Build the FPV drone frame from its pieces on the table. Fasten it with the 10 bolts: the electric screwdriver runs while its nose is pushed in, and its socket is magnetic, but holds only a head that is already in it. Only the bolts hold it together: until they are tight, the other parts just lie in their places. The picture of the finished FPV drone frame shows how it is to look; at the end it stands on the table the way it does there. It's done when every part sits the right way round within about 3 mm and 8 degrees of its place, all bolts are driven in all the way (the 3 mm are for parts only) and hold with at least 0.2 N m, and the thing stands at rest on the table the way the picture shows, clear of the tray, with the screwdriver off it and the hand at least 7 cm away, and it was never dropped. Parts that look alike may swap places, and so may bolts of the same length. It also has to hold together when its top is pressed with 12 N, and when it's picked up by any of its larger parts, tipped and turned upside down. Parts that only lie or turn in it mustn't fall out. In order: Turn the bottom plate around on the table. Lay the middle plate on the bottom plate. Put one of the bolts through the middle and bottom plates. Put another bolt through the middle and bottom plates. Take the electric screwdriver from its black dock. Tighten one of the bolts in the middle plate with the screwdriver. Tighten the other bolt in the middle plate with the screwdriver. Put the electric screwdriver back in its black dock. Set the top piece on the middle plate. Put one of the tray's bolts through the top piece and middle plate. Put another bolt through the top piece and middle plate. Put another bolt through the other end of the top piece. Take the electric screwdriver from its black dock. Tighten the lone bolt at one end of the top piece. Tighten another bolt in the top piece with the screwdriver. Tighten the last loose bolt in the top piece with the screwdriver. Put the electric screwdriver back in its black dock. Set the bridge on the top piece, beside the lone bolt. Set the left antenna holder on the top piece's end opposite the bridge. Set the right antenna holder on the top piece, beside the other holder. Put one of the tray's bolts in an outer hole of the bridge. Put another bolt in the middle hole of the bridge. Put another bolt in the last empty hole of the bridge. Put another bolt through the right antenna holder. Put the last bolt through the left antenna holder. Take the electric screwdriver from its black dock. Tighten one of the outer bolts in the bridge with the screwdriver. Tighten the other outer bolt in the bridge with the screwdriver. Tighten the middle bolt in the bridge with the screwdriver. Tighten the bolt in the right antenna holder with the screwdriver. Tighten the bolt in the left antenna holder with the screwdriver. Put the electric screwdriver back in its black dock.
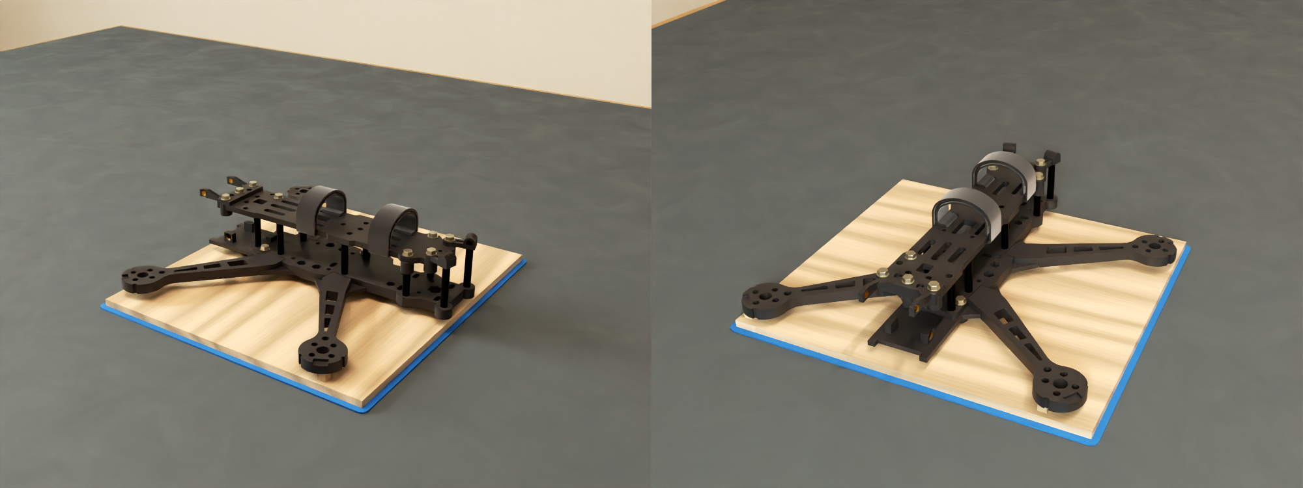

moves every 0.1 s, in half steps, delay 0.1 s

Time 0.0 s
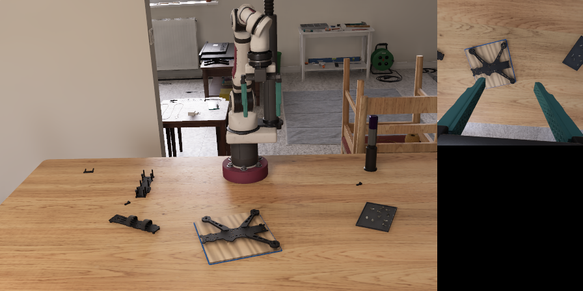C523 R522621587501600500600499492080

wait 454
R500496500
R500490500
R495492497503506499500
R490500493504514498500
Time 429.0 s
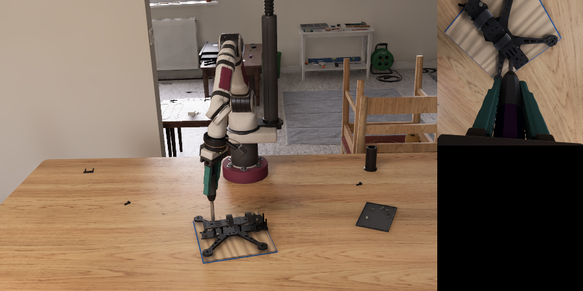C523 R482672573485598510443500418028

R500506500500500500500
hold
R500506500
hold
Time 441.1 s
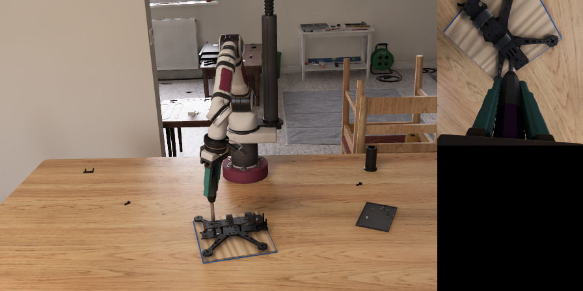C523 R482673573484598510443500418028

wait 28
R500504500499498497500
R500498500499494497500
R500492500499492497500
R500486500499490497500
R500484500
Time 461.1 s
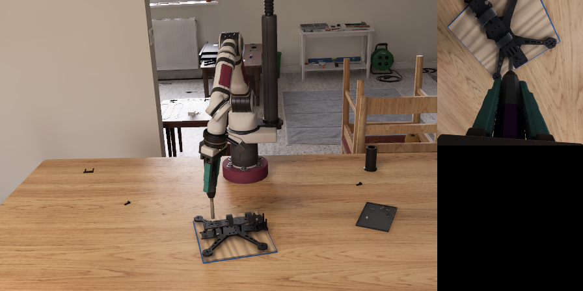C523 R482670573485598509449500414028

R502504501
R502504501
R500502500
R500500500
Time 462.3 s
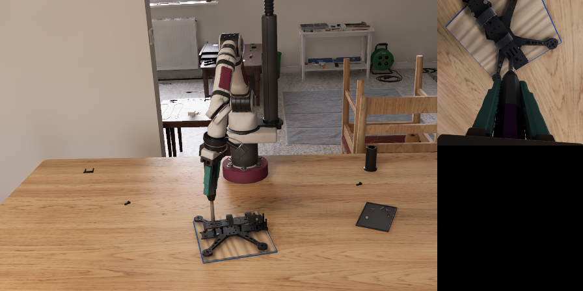C523 R482672573485598509449500414028

hold
R501500498
hold
R503500499
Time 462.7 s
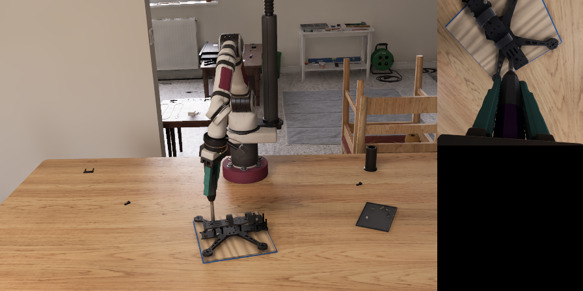C523 R482672573484598510449501414028

hold
R502500501
R501500503
R499500502
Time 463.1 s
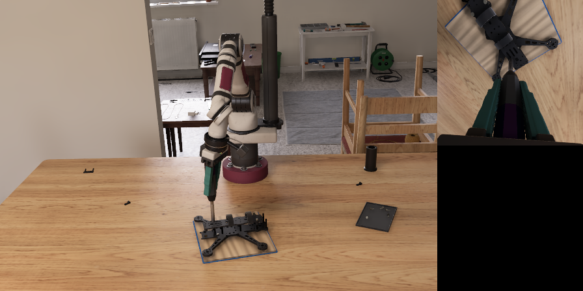C523 R482672573484598509450500414028

hold
R498500499
hold
R500502500
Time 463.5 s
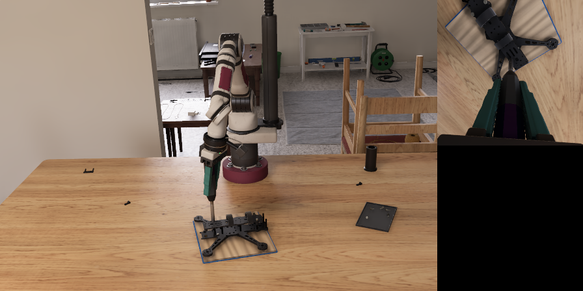C523 R482672573485598510449500414028

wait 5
R500504500
hold
hold
hold
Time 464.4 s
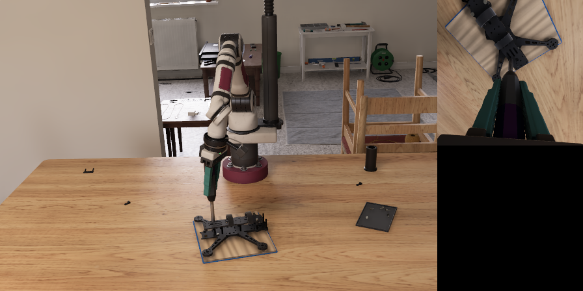C523 R482672573484598510449500414028

hold
hold
R500504500
hold
hold
hold
hold
R500504500
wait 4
R500506500
hold
hold
R502504501500502500500
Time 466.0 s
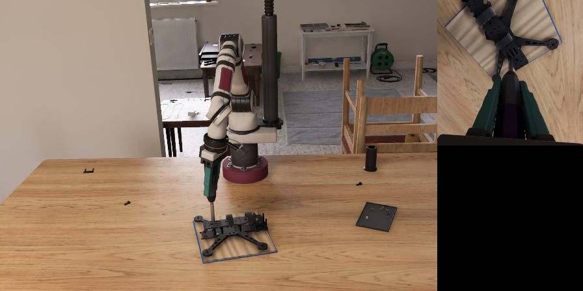C523 R482673573484598509450500413028

hold
R500504500
hold
hold
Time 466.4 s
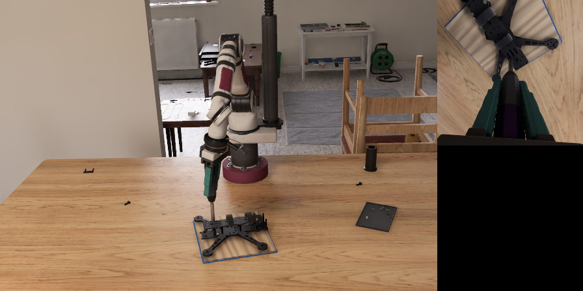C523 R482673573484598510449500414028

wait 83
R500506500
hold
hold
hold
hold
hold
R500506500
hold
hold
hold
hold
hold
hold
hold
hold
hold
hold
hold
hold
hold
hold
R500506500
hold
hold
hold
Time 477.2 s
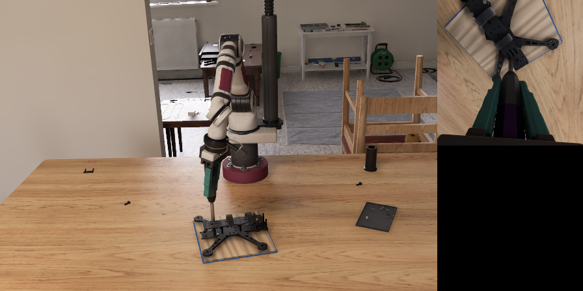C523 R482673573484598510449501414028

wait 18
R500506500
hold
hold
hold
hold
hold
hold
hold
hold
hold
hold
R502502501500496500500
R502496501497494501500
R502490501498492499500
R500484500498490499500
R500482500
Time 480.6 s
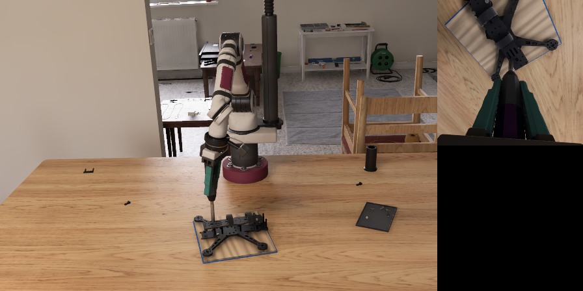C523 R482672573483598508453499412028

R500486500500498500500
R500492500
hold
hold
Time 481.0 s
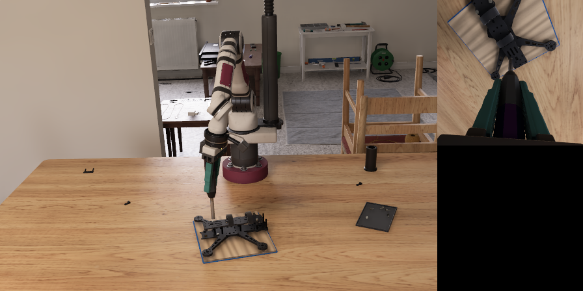C523 R482669573483598508455499411028

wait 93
R508500498
R519500496503500499500
R518500498
hold
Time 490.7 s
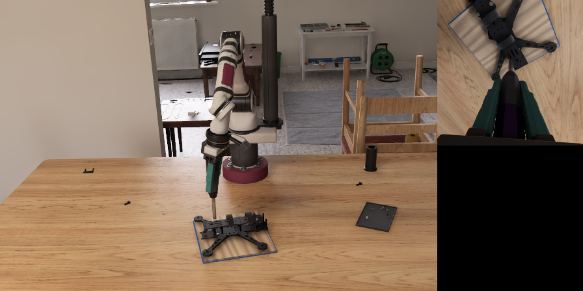C523 R484670573483598509455501411028

R502502501
R500506500
R498506499
R496502499
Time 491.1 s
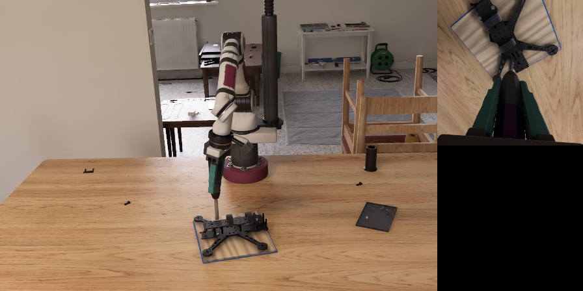C523 R485671573484598509455501411028

R494498501
R494498501
hold
hold
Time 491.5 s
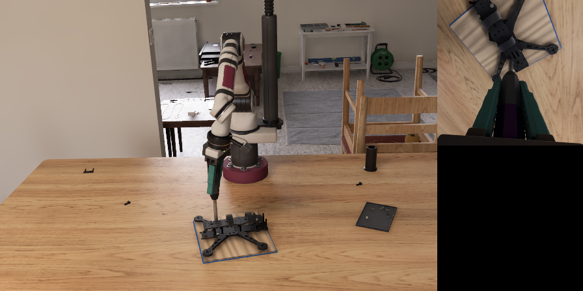C523 R484671573484598509455501411028

R503498499
R504496498
R506492499
R504490501
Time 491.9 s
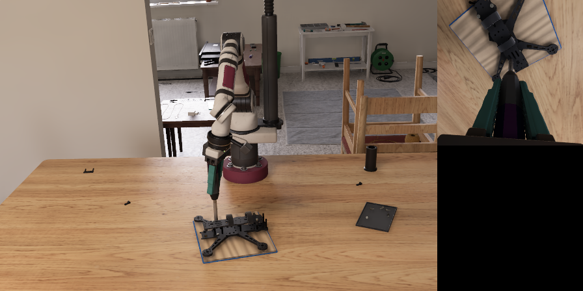C523 R484671573484598509455501411028

R494490501
R482494502
R483498500
R493498500
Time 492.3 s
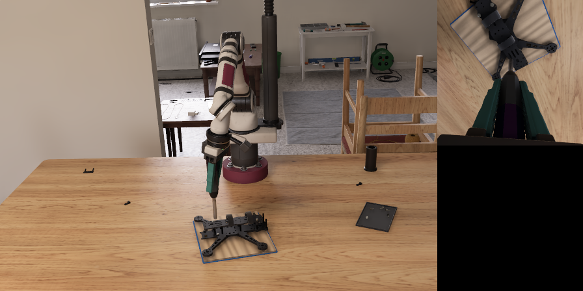C523 R482669573484598509455501411028

hold
hold
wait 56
R500500500
R502502501
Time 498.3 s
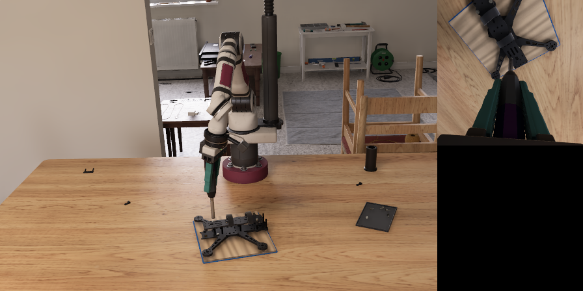C523 R482669573484598509455501411028

R502504501497500501500
R502504501
R500502500
R500502500
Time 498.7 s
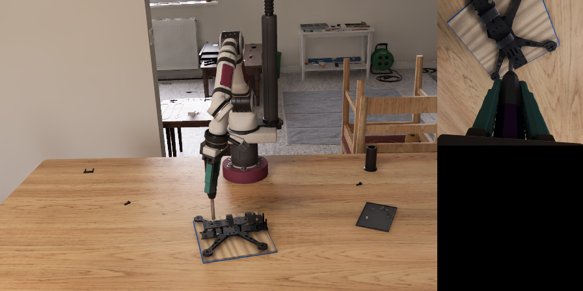C523 R482670573483598507455499411028

hold
R497500501
R496500499
R497500501
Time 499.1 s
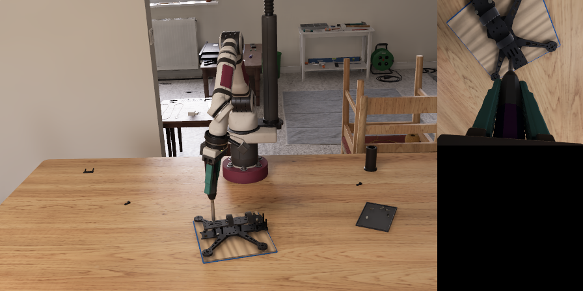C523 R482671573483598508455499411028

R500502500
R500504500
R500506500
hold
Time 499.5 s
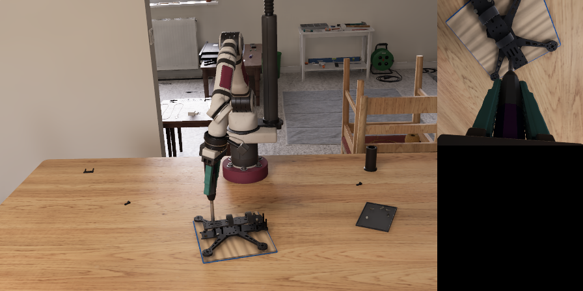C523 R482672573484598508455500411028

hold
R501500498
hold
hold
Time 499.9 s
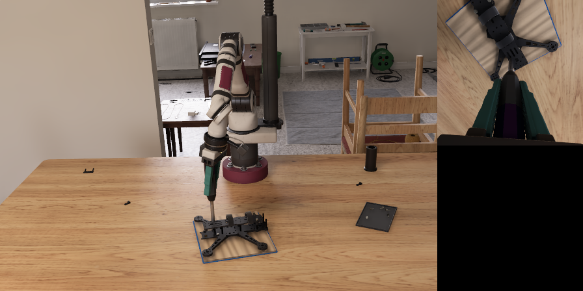C523 R482672573483598508455500411028

R503500499
R502500501
hold
R499500502
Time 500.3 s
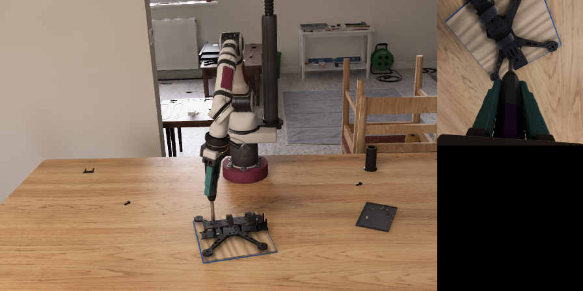C523 R482672573483598508455499411028

hold
R498500499
hold
hold
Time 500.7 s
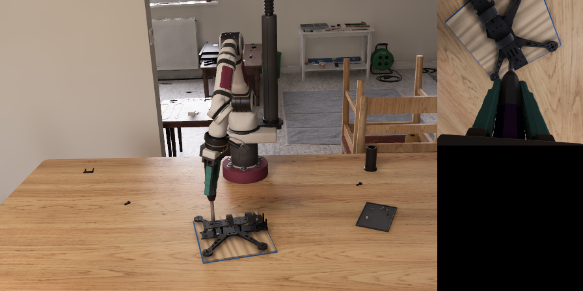C523 R482672573484598508455500411028

R500502500
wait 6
R500504500
hold
hold
hold
hold
hold
R500504500
hold
hold
hold
R500504500
hold
hold
hold
hold
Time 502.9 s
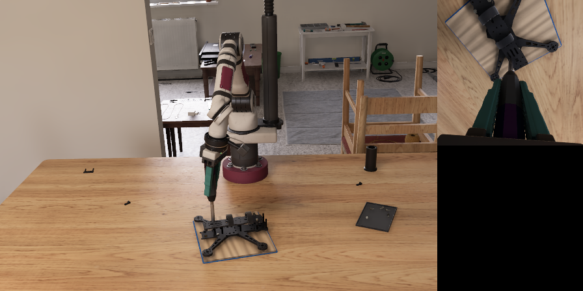C523 R482672573483598508455500411028

R500504500
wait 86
R500506500
hold
hold
hold
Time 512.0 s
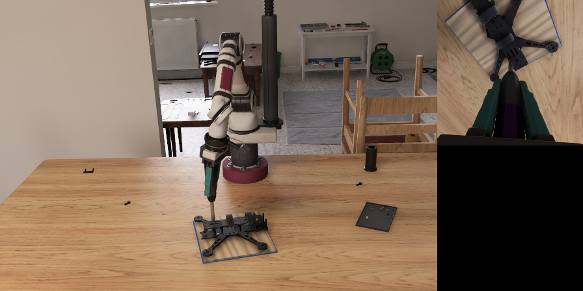C523 R482673573483598508456500410028

hold
hold
hold
R500506500
hold
hold
hold
hold
R500506500
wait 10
R500504500
R501500498501500498500
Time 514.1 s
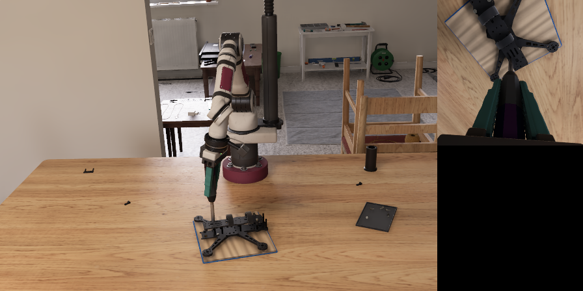C523 R482673573483598508455500411028

R501498498503498499500
R500498500500494500500
R500498500498492499500
R500496500500490500500
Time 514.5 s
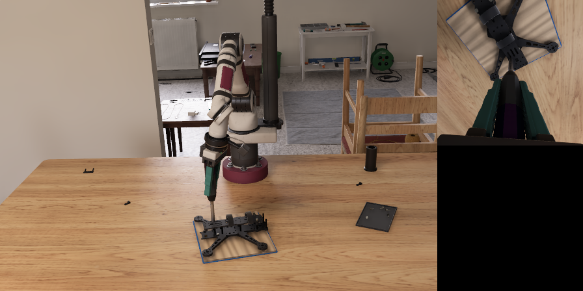C523 R482672573483598508458500409028

R501492498500492500500
R500490500
R500488500
R500488500
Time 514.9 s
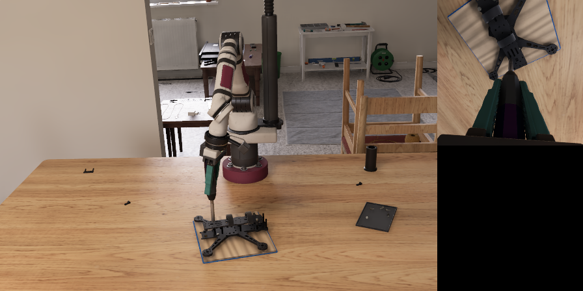C523 R482671573483598507462500408028

R500490500
hold
hold
hold
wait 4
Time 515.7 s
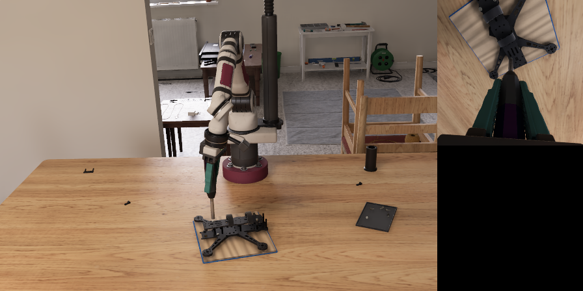C523 R482670573483598507462500408028

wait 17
R500494500
R502488501
R509480501500502500500
R522472503501504498500
R540472508501508498500
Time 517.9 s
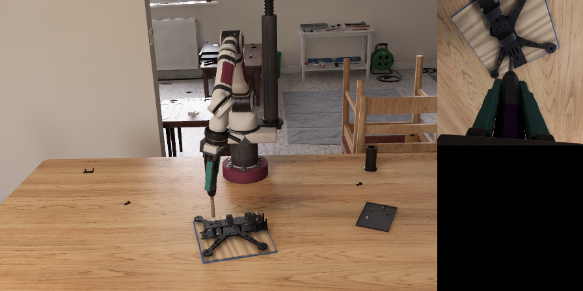C523 R483668573483598507461500408028

R563480514500514500500
R581486519500516500500
R592492521501518498500
R589500522501516498500
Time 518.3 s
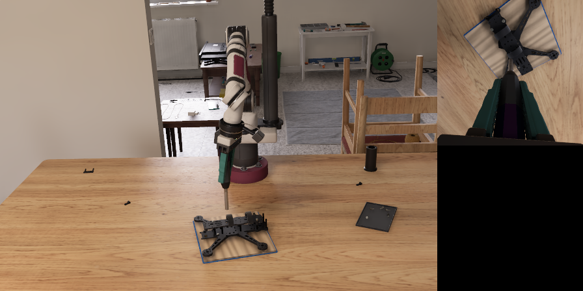C523 R497663576484598509452500412028

R576510520501514498500
R558518515501510498500
R533524508501506498500
R515524503498504499500
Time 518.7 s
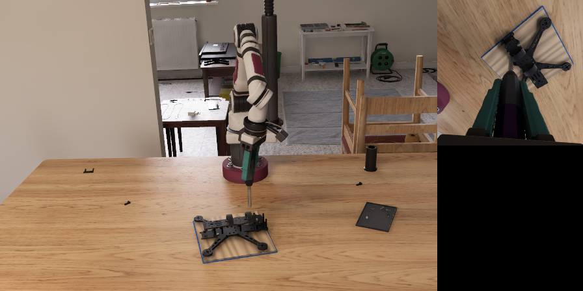C523 R512666580485598511444501417028

R506518502
R503510499
R500504500
hold
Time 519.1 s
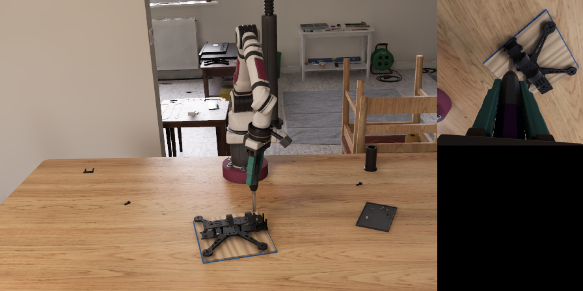C523 R513669580485598510443500418028

hold
hold
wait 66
R499502497
R498504496
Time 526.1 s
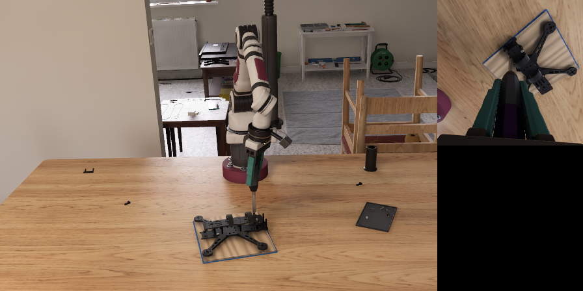C523 R513670580485598510443500418028

R498504499
R500502500
R502504501
R500506500
